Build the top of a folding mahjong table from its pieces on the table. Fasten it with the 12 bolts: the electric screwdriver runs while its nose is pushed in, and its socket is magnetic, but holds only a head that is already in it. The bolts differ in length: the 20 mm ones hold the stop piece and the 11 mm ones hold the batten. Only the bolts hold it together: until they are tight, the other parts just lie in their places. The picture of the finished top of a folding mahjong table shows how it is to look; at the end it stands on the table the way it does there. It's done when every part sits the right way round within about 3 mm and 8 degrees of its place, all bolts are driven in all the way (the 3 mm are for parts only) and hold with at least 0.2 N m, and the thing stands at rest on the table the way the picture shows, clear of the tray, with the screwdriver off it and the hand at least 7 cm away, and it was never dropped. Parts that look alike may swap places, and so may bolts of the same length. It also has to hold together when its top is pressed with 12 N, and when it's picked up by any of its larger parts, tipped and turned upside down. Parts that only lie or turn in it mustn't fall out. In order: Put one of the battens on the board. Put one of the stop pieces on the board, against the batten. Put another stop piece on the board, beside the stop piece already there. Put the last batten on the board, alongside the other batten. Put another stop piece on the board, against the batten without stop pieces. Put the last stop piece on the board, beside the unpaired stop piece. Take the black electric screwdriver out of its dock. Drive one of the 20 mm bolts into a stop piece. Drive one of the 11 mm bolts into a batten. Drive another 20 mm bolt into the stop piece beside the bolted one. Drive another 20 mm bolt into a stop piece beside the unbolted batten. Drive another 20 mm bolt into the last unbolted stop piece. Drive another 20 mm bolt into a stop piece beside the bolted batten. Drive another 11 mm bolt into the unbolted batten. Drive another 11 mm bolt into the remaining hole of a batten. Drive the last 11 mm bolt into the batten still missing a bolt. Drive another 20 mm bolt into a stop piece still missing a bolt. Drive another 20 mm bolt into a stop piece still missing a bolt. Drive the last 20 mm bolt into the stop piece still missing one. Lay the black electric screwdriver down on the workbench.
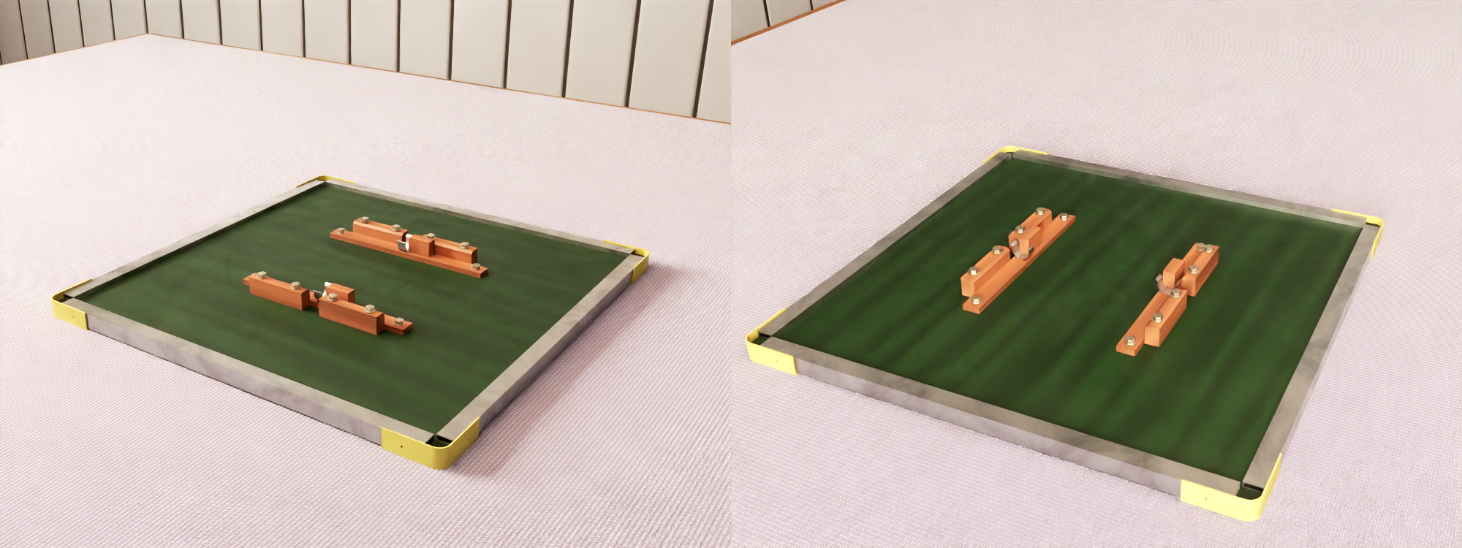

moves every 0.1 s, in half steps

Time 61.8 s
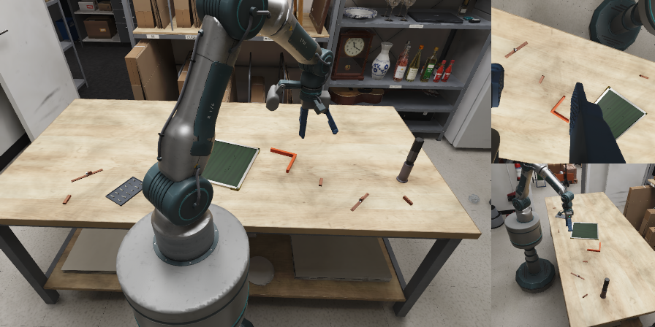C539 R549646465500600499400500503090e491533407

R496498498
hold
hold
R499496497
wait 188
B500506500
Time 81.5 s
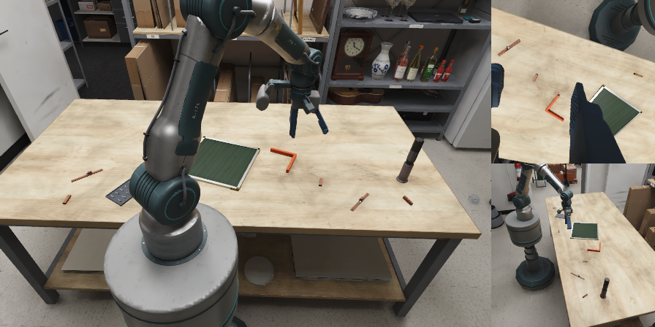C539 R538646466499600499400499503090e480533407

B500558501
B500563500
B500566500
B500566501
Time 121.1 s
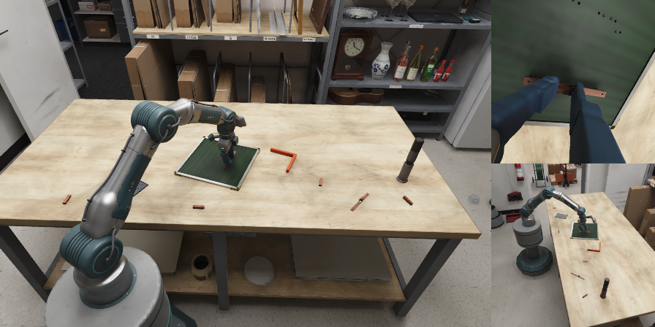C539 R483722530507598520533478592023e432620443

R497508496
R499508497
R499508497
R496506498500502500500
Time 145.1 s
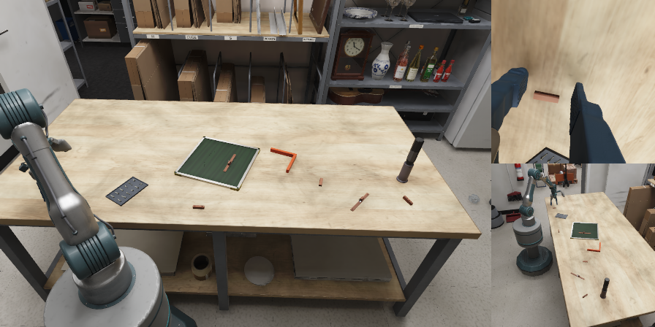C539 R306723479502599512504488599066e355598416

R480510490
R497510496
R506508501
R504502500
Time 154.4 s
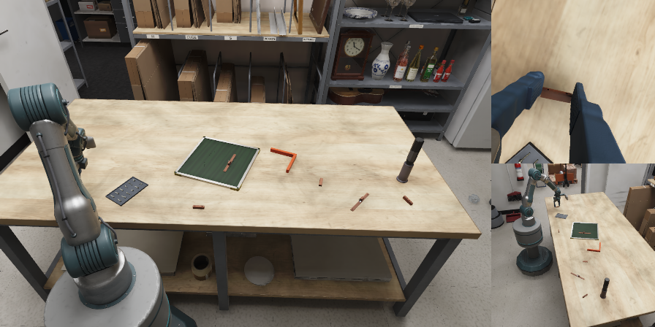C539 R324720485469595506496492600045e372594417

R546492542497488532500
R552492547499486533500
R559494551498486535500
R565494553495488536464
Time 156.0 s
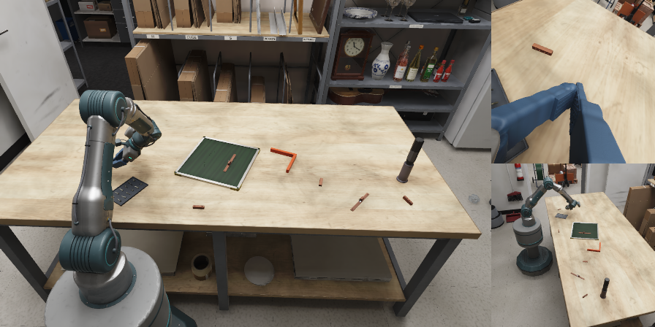C539 R351718509425565488480494598000e395612447

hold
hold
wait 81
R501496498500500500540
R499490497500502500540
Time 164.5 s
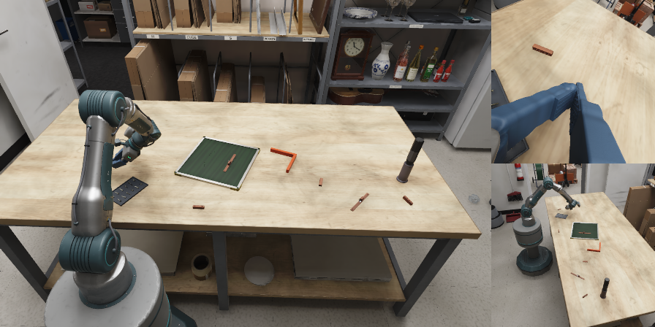C539 R351718509425565488480494598000e395611447

R497478496500502500540
R492474494504500493539
R483478489505502482523
R471488483507504474500
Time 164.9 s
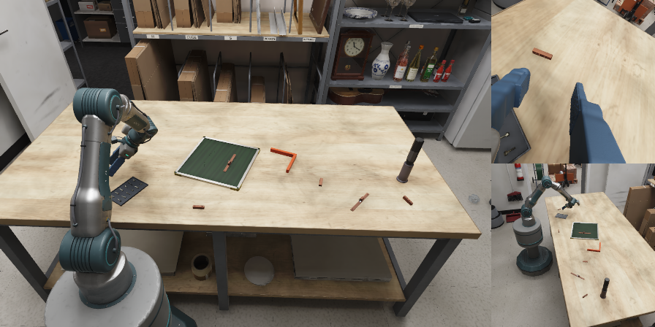C539 R350715509427568490480493598063e393607442

R464496477507504470500
R456504473508504466500
R448508466509504464500
R440510460509506464500
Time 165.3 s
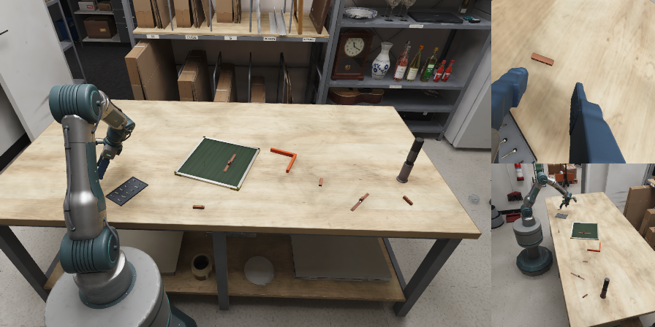C539 R340715503447584497482492598066e384600432

R436512458508506466500
R435514460507506465500
R436514463507504465500
R444514465507504465500
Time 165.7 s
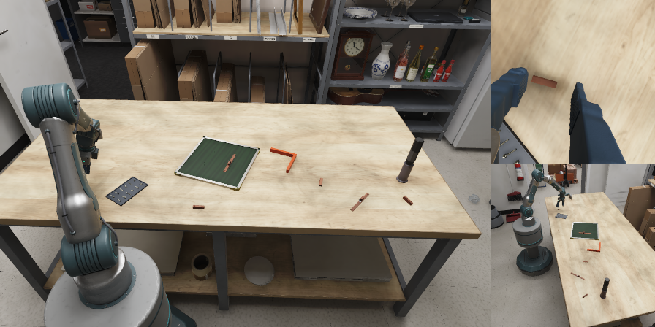C539 R326719495470595503483491598066e373597424

R453512469508506466500
R465510476507506470500
R473508482506504476500
R484510487505504482500
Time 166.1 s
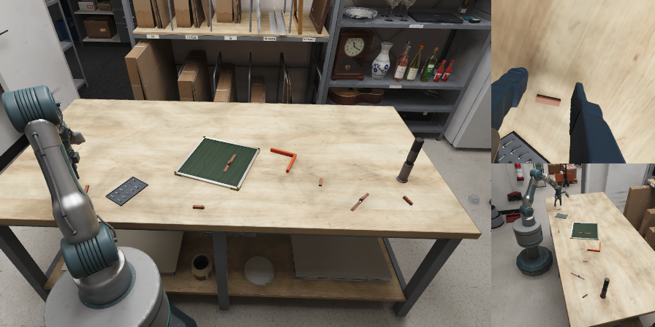C539 R318721490492599509485490598066e363598421

R491514491503504486500
R500514496502502492500
R507514499
R510508498
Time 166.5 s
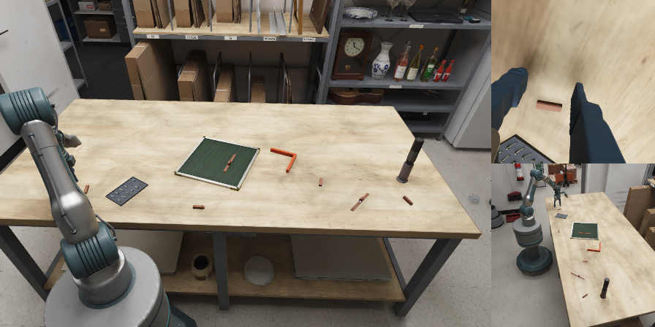C539 R317725489499599511485489598066e360599422

R507502499500500500500
hold
hold
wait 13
R504498497500500500488
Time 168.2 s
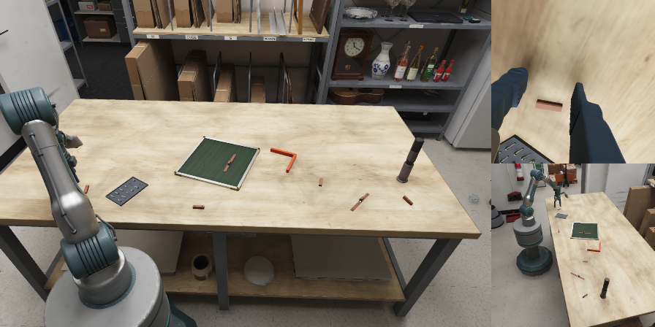C539 R318725489499599511485489598066e360599422

R514496498
R527496500
R538500501
R539506502
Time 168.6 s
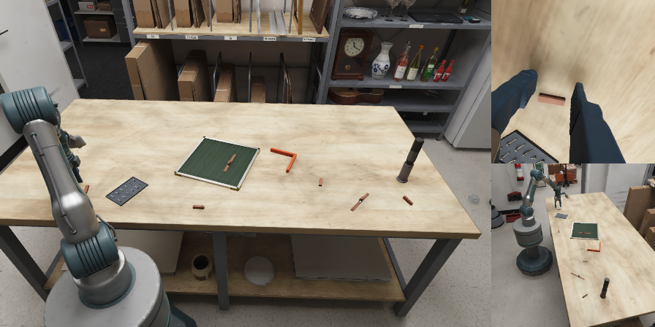C539 R323726490499599511485489598054e362599422

R529512501
R514516498
R505514498
R501508498
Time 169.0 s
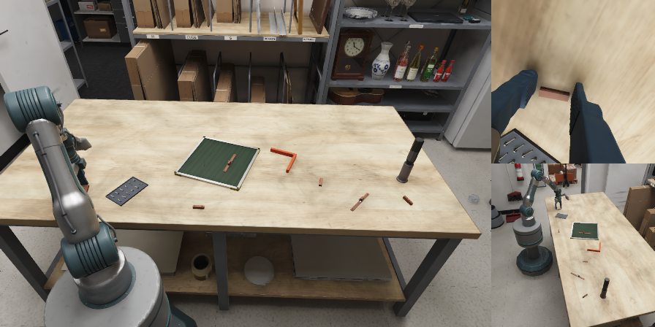C539 R326729490499599511485489598054e363599423

hold
R501498498
R503498499500500500460
R503498499500500500460
R501498498500500500460
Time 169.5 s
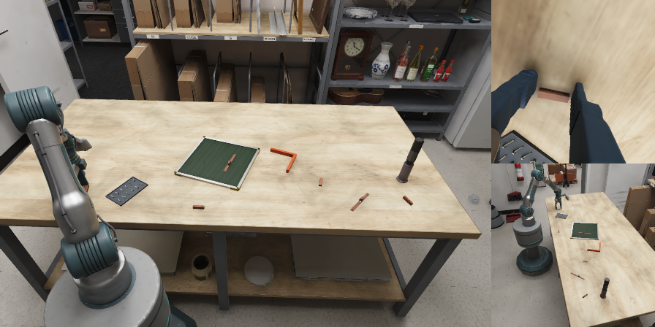C539 R326730490499599511485489598048e362599424

R501496498500500500460
R501496498500500500490
R501496498500500500490
R501496498502500501490
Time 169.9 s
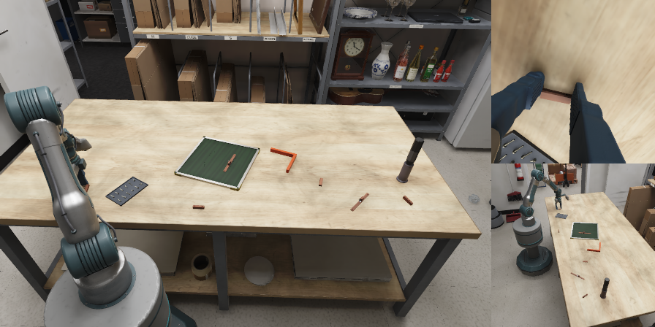C539 R326730490499599511485489598044e362599424

R503486499
R503476499500500500500
R504472497
R503474499
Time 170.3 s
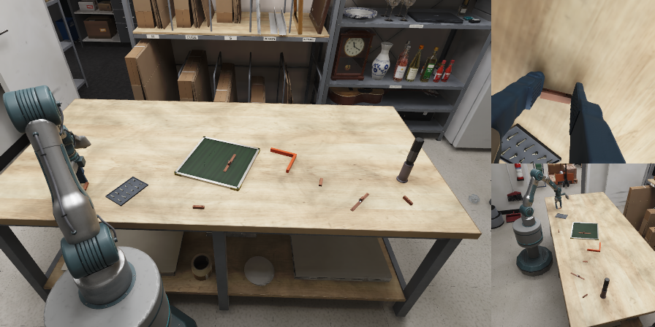C539 R326726490499599511485489598044e364598422

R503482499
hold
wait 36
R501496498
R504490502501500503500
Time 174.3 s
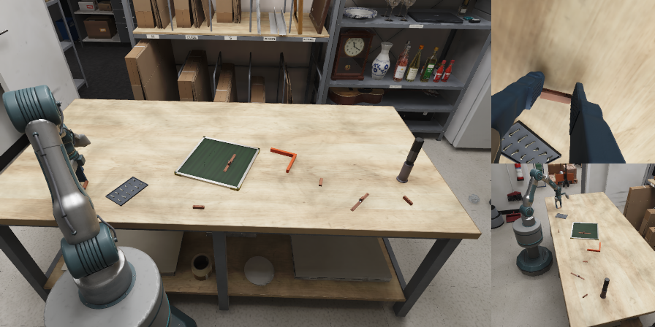C539 R326724490499599511485489598044e364597421

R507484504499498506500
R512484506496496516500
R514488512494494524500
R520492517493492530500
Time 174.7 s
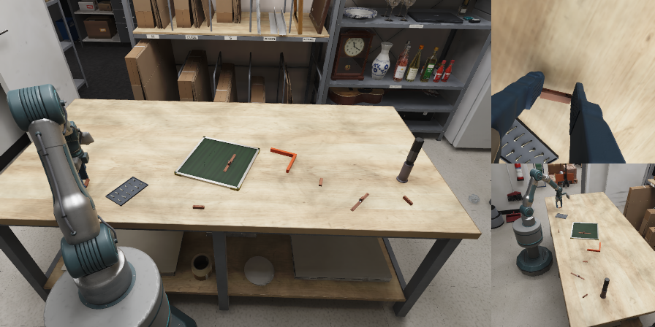C539 R328722492489599508484490598045e368596421

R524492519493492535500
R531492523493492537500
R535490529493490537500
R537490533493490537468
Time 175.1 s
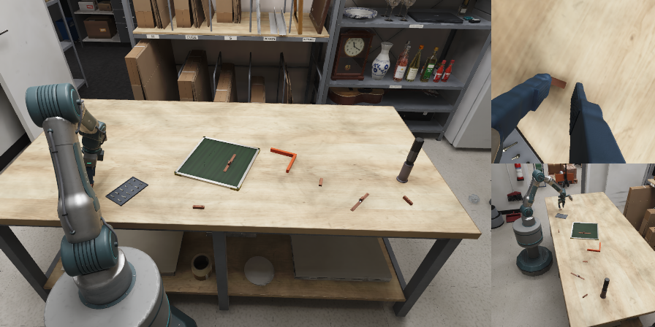C539 R333721496467594502481491598035e377598427

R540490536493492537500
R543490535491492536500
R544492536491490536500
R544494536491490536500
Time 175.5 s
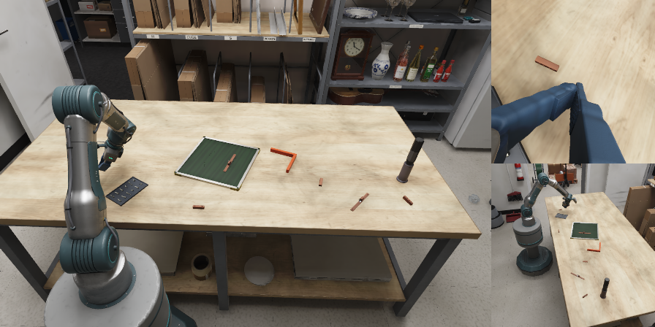C539 R342719505441580492476492597000e386604438

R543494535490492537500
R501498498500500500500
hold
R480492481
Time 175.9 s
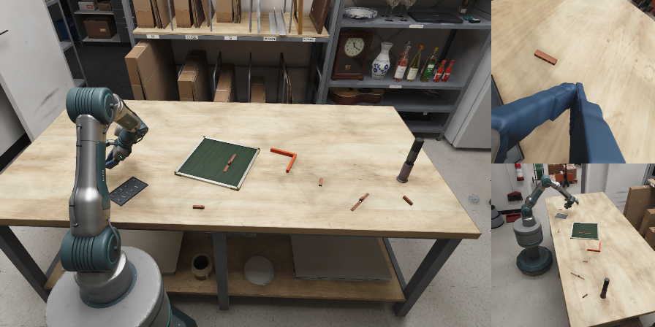C539 R345718506436576489475492596000e389607441

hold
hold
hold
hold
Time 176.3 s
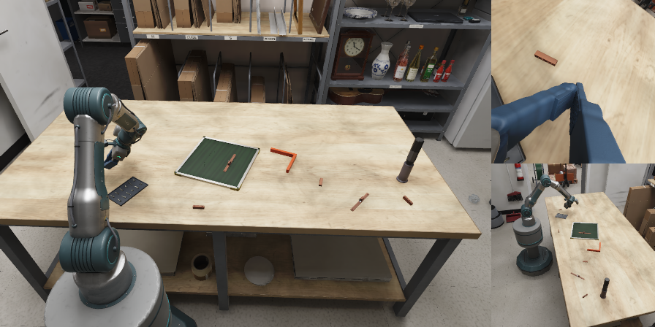C539 R345719507436576490475492596000e389607441

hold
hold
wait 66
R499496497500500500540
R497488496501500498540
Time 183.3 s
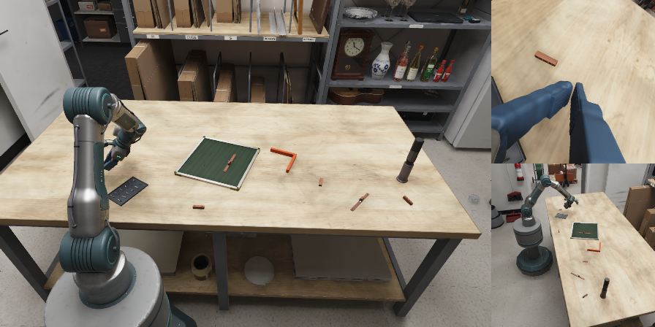C539 R345718507436576490475492596020e389607441

R494482495503502495540
R487484491505504487517
R479492485506506479521
R468500479507510472500
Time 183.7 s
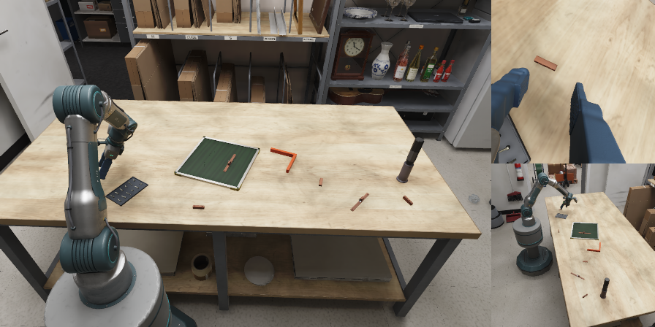C539 R342716505443582493477492597064e385603436

R460502477507510468500
R450506474508510466500
R445508472508510466500
R443510466508510466500
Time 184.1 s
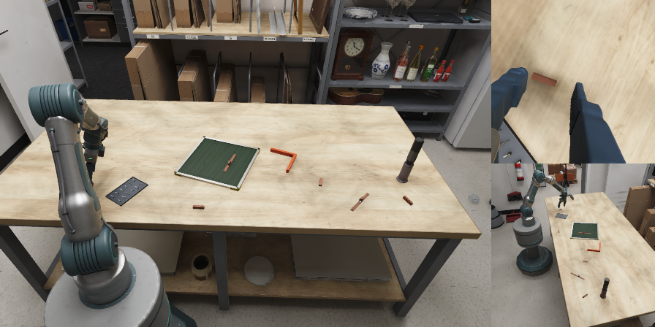C539 R331719499467594503483491598066e376598427

R448508466506510467500
R455510470505510469500
R462508478506510471500
R472508484507510474500
